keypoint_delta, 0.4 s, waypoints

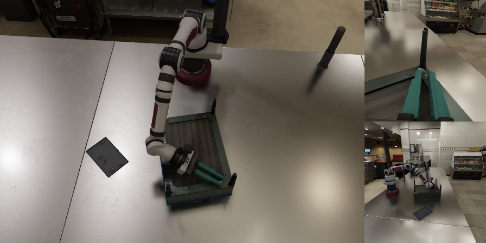R 120 1011 416, 87 33 -36, -39 1 -92, 13. Camera 1108, 0 84 54, 100 0 0

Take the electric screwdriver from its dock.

R500494499500502502500502502
